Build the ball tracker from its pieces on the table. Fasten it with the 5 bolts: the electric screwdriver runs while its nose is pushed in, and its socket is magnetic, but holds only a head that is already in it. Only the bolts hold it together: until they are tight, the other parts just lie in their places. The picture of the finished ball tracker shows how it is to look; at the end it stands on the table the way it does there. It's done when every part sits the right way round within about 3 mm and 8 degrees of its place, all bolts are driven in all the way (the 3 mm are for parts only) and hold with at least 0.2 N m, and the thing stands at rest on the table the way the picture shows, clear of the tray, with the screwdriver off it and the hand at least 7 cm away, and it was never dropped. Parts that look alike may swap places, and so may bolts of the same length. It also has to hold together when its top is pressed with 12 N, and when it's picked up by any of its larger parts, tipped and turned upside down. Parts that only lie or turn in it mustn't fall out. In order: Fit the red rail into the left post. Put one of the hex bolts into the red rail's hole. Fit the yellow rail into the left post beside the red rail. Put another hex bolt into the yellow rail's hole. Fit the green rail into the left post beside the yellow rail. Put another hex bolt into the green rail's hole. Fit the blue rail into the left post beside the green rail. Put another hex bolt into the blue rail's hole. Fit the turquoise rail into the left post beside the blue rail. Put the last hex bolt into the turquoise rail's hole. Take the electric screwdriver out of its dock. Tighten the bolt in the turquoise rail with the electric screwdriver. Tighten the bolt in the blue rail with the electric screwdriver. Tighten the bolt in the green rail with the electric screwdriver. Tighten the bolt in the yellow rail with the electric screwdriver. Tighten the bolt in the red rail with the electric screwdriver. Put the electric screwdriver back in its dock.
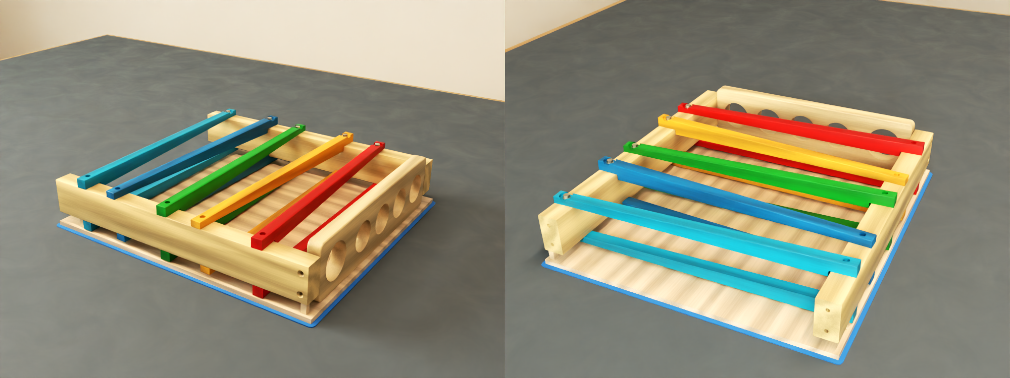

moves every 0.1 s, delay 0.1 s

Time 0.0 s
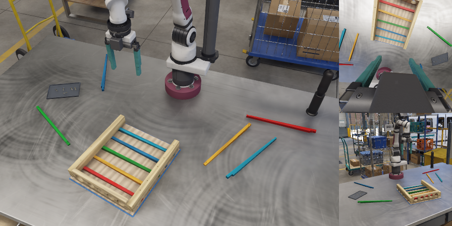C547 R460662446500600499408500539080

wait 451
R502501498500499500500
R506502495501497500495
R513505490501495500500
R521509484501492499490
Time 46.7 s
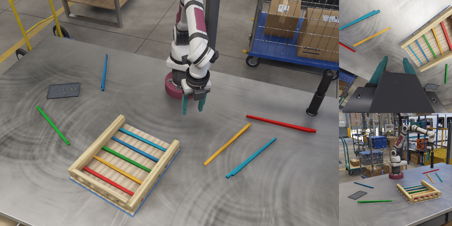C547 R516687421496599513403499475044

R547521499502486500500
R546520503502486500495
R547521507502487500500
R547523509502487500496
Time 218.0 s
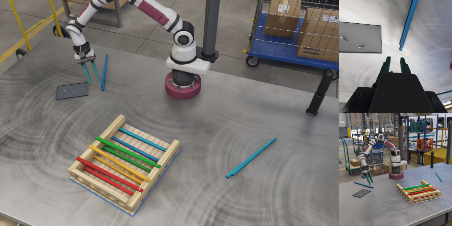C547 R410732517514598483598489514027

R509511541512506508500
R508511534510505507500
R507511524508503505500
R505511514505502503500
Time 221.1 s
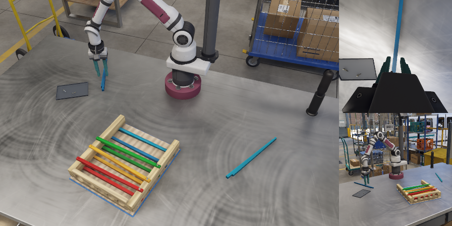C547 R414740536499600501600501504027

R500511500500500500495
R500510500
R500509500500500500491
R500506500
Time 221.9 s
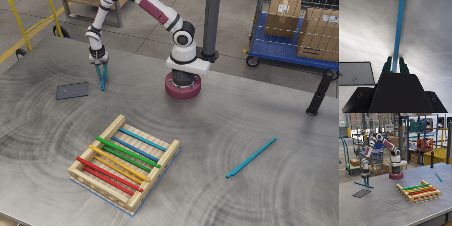C547 R414747536499600501600501504021

hold
hold
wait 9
R500497499
R500493498
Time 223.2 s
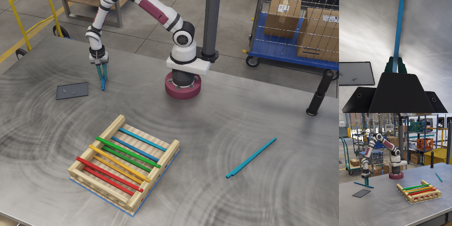C547 R414747536499600501600501504012

R499488495500499499500
R499485489500498498500
R500482478500496498500
R500481467500493497500
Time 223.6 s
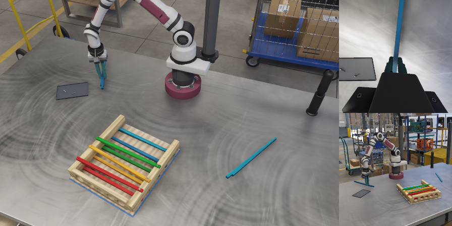C547 R414742533500600502600500505012

R501482457501491495500
R503484451501490493500
R506485448500490492500
R509487448500490492500
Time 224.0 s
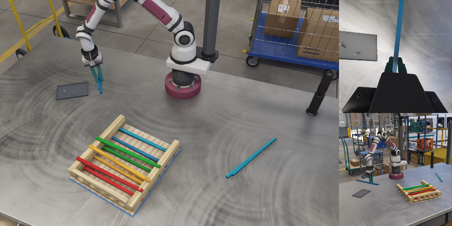C547 R414734516506600505598493518012

R513489447501489491500
R517490447502489491500
R521492449502489491500
R523494450503489490500
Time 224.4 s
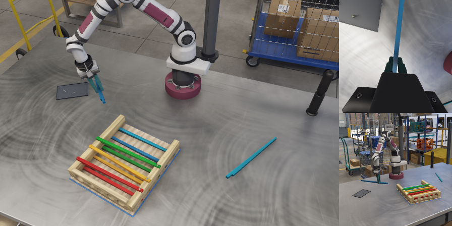C547 R419728493518598510592480533012

R526496452504489489500
R529497454504489489500
R532497457505489489500
R535496459506489489500
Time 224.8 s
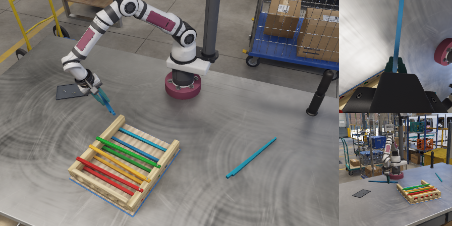C547 R430726472529593520582465546012

R538495460506489490500
R540496461507489490500
R543498465508489489500
R546500469509489489500
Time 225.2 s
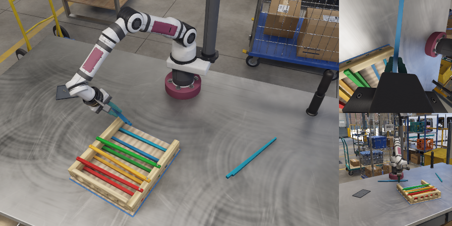C547 R446724454537586536567448554012

R548502472509489490500
R549503474509489490500
R547505478509490491500
R542507483509491492500
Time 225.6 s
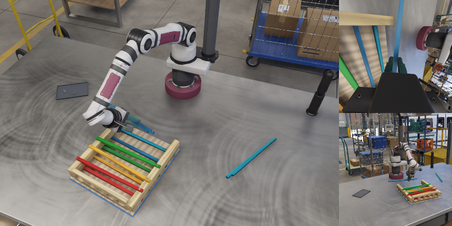C547 R466724441541573554548432555012

R534509488508493493500
R525511492506495495500
R516511495503497497500
R508509498501499498500
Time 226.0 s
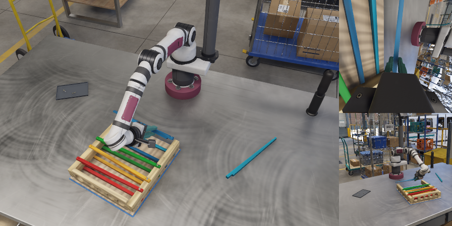C547 R481728435541562567535422551012

R503507500
R500504500
hold
hold
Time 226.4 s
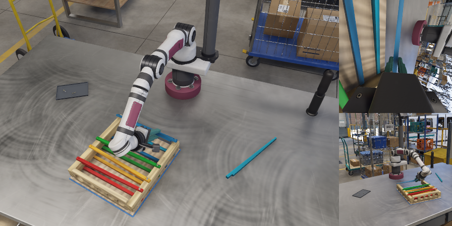C547 R483731434541561568533421551012

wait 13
R500501500
R500502500
R500503501500500501500
R500504501
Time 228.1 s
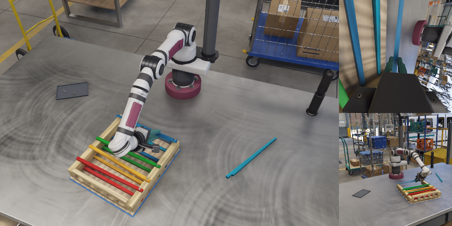C547 R483731435541561568534421551012

R500504500500500500515
R499503499500500501504
R499501499498500502511
R500500500493500504500
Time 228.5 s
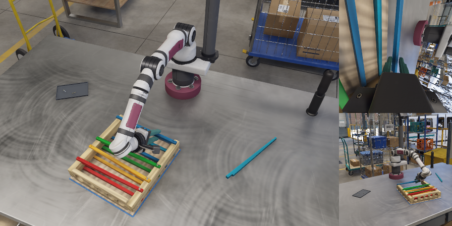C547 R483733435540562568535421551017

R500501501488500507509
R499502500482500511500
R499502498476500514500
R499501497472500516500
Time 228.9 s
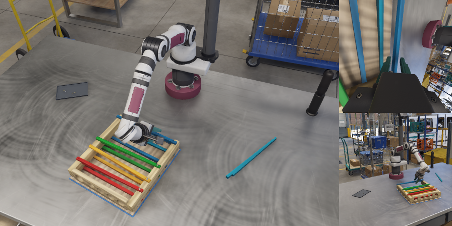C547 R483734435531579553544439566026

R499501498472500517500
R499501498473500517500
R498501499476500515503
R499501499482500511500
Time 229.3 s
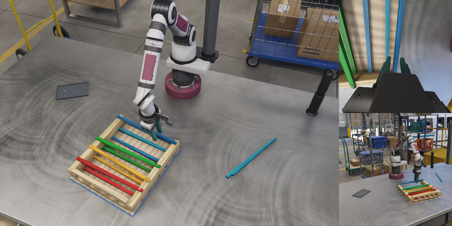C547 R483734434508599515554483583026

R499500499488499507500
R499500499494499504495
hold
hold
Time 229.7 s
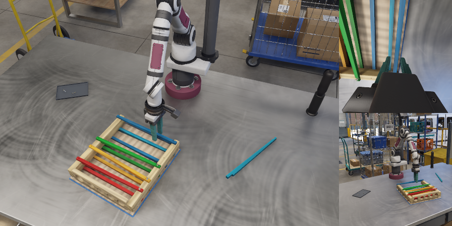C547 R482734433498600500554501584028

hold
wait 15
R500500500500500500495
R501500501
R501500502500501500476
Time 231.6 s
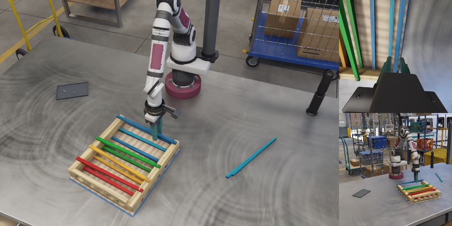C547 R482734434498600500554501584024

hold
hold
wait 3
R500498499
R498496497
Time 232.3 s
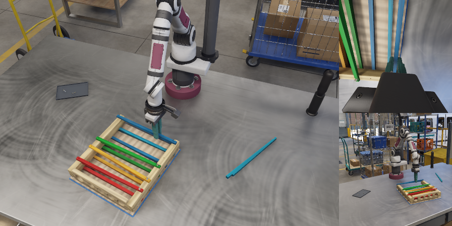C547 R483734434498600500555501584010

R496494494
R493494488500501500500
R490496481
R487498477500502500500
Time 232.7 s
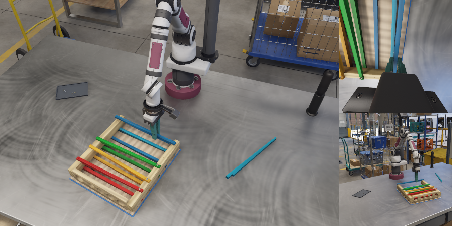C547 R481732431498600500555501583010

R486501476
R488502479499502501500
R491503483
R494503488
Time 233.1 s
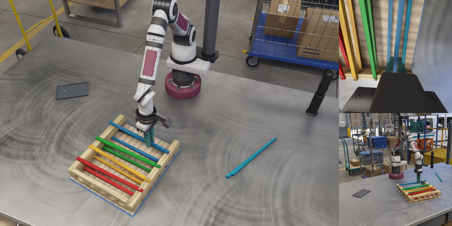C547 R475732421498600501558500582010

R497502494
R499501497
R499500499
hold
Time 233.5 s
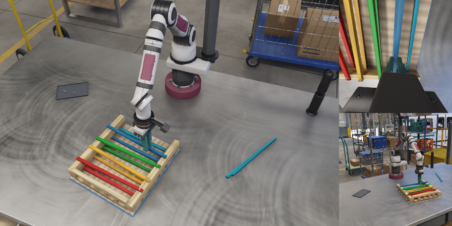C547 R473733418498600500558501582010

hold
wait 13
R501500499500501499500
hold
R501501499
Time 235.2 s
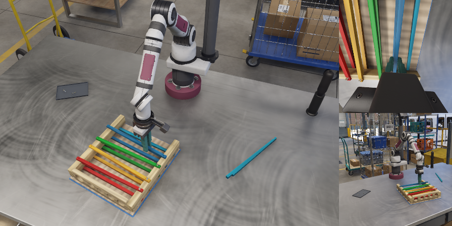C547 R473733418498600500558501581010

R501502499
R501502499
hold
R500501499
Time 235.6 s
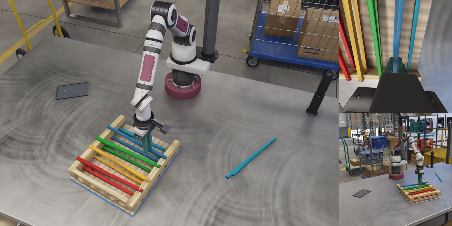C547 R474734417499600500559501581010

R500502500
R501502500499500499500
hold
hold
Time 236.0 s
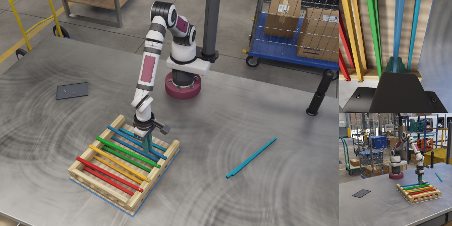C547 R474734417498600500559501581010

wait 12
R501500499
R501499499
hold
hold
R500501500500500499500
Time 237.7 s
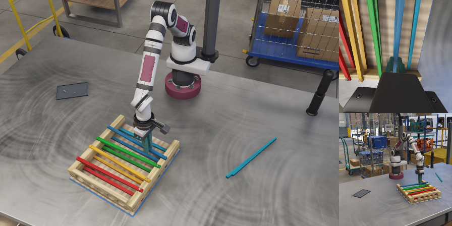C547 R474734417499600500559501581010

hold
R501501500
R501501500
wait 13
R501500500
hold
R500499499
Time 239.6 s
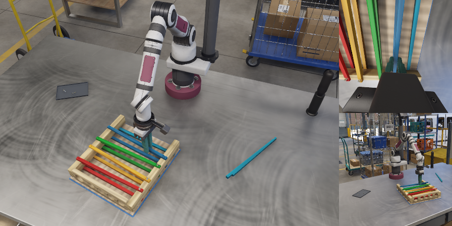C547 R474734417499600501558500581010

hold
R500501499
R501502500499500500500
hold
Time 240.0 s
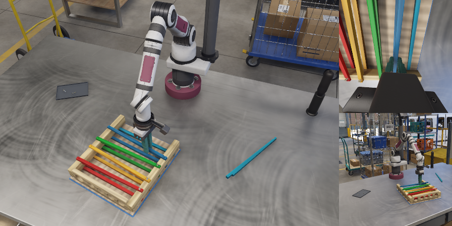C547 R474734417499600500559500581010

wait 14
R500500500
R500499500
hold
R500500500500500499500
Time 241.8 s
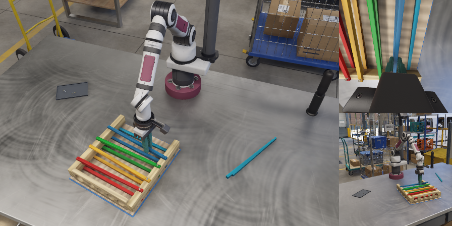C547 R474734417499600500559501581010

R500501500
hold
R501501500
hold
hold
